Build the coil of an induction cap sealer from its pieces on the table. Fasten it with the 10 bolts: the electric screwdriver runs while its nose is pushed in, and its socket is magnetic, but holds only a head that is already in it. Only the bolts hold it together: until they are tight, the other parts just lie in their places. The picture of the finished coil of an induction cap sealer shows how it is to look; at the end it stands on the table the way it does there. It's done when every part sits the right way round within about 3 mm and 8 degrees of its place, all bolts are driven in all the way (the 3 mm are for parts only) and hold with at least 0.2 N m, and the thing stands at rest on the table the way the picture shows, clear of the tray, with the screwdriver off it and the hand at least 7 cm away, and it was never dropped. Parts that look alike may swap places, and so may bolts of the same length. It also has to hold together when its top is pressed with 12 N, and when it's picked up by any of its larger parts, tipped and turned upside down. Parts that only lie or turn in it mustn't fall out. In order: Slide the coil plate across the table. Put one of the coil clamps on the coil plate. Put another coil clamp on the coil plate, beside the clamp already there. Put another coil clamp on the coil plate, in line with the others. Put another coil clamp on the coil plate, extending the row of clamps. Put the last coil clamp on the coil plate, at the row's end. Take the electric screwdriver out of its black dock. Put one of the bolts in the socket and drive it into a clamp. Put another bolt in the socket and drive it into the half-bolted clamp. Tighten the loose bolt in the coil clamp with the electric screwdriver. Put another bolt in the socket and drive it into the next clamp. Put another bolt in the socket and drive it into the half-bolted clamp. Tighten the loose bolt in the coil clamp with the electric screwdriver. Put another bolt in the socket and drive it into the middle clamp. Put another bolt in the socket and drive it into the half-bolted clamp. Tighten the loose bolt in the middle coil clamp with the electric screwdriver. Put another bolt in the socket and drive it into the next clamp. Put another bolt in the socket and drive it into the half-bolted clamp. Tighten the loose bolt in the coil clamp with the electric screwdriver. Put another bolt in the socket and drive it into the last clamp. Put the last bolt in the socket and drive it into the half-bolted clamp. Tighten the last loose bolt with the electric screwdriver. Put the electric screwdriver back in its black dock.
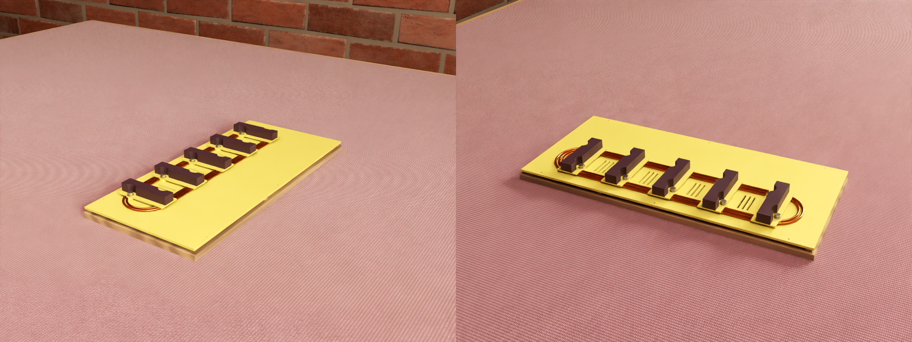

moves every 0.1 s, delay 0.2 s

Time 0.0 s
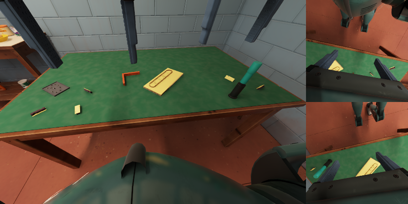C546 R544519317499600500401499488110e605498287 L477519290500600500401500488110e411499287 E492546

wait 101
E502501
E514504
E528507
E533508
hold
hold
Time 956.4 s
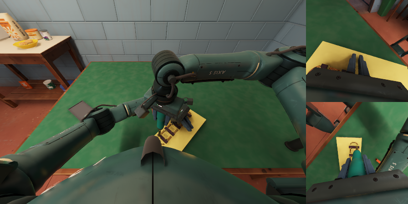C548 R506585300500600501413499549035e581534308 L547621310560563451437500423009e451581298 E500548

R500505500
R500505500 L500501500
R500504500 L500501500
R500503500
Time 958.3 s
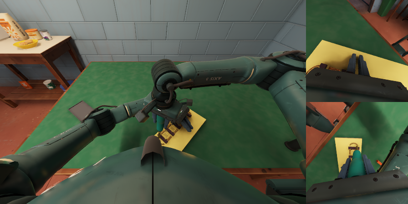C548 R506590300500600501413499549035e581537309 L547622310560563451437500423009e451582297 E500548

hold
hold
hold
hold
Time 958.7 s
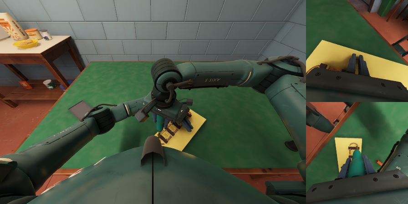C548 R506589300500600501413500549035e581540309 L547622310560563451437500423009e451581298 E500548

hold
hold
hold
hold
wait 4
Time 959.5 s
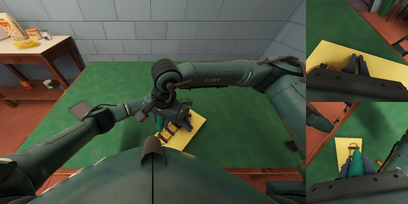C548 R506589300500600501413500549035e581540309 L547622310560563451437500423009e451581298 E500548

hold
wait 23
R500504500
R500505500
R500505500
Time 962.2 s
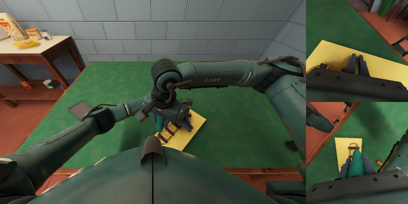C548 R506589300500600501413500549035e581540309 L547622310560563451437500423009e451581298 E500548

hold
R500504500
R500505500
hold
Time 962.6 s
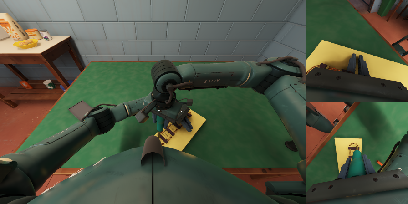C548 R506590300500600501413500549035e581541309 L547622310560563451437500423009e451581298 E500548

hold
hold
R500505500
hold
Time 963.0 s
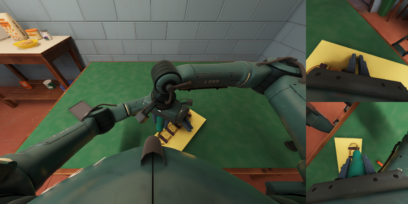C548 R506591300500600501413500549035e581541309 L547622310560563451437500423009e451581298 E500548

hold
hold
R500505501
hold
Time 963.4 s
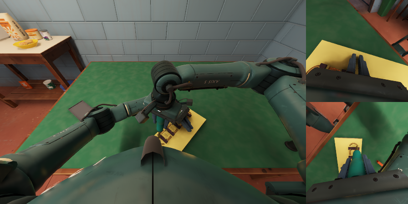C548 R506591300500600501413500549035e581541309 L547622310560563451437500423009e451581298 E500548

hold
hold
R501505500
hold
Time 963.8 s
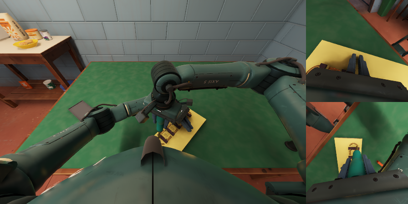C548 R506591301500600501413500549035e581541309 L547622310560563451437500423009e451581298 E500548

hold
hold
R500505500
hold
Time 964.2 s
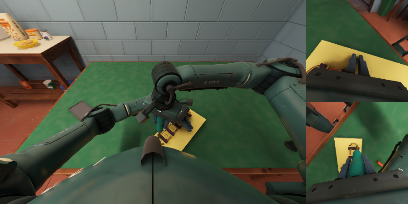C548 R506591300500600501413499549035e581541309 L547622310560563451437500423009e451581298 E500548

hold
hold
R500505500
hold
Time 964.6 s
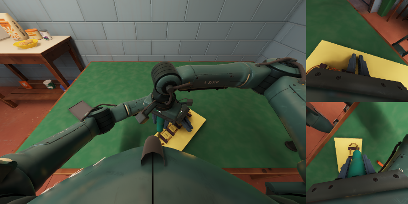C548 R506591300500600501413499549035e581541309 L547622310560563451437500423009e451581298 E500548

hold
hold
hold
hold
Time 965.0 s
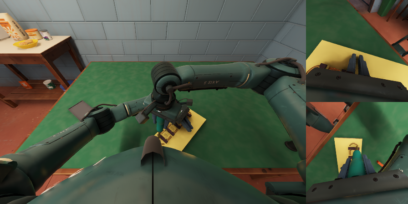C548 R506591300500600501413500549035e581541309 L547622310560563451437500423009e451581298 E500548

hold
Re500518499
hold
hold
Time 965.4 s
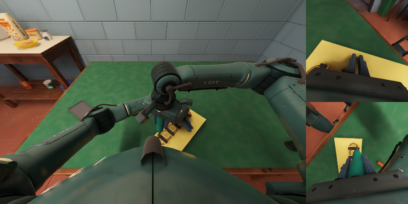C548 R506591300500600501413500549035e581541309 L547622310560563451437500423009e451581298 E500548

R500504500
R501498500
R502491500
R506489499
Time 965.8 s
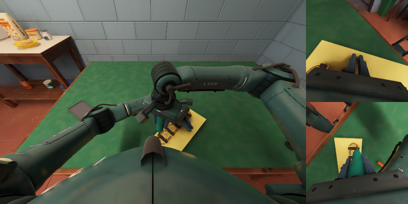C548 R508592301500600501413500550035e582546309 L549623311560563451437500423009e453581299 E500548

R511487498
R517491497500500499500 L499503500
R521497497 L499504500
R517500497 L500501500
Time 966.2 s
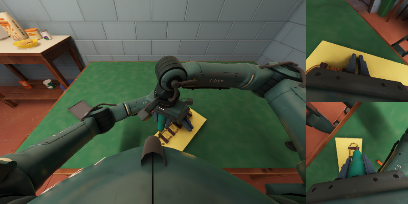C548 R510588300497600501413497549035e586544308 L550622310560563450436500423009e453581299 E500548

R509499497 L500500500
R505499498 L500501500
hold
hold
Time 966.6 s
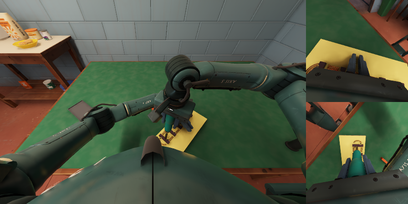C548 R517588299500600501413499549035e591544305 L549622310560563451437500423009e453581298 E500548

hold
L500502500
hold
hold
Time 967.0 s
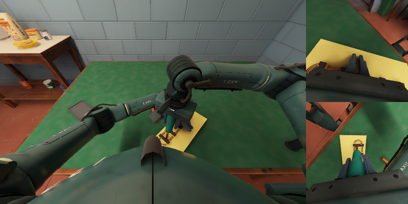C548 R517588298500600501413499549035e591544305 L549623311560563451437500423009e453581298 E500548

hold
hold
hold
hold
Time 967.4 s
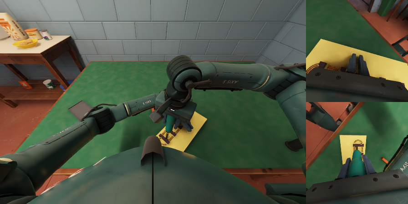C548 R517588298500600501413499549035e591544305 L549623311560563451437500423009e453581298 E500548

hold
hold
hold
hold
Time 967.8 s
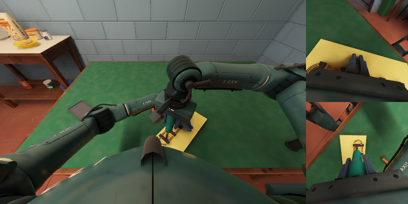C548 R517588298500600501413499549035e591544305 L549623311560563451437500423009e453581298 E500548

hold
hold
hold
hold
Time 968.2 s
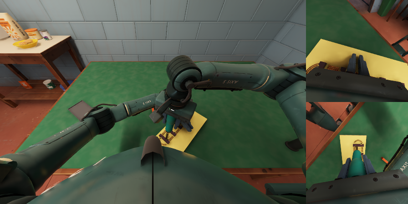C548 R517588298500600501413499549035e591544305 L549623311560563451437500423009e453581298 E500548

hold
hold
L500501500
hold
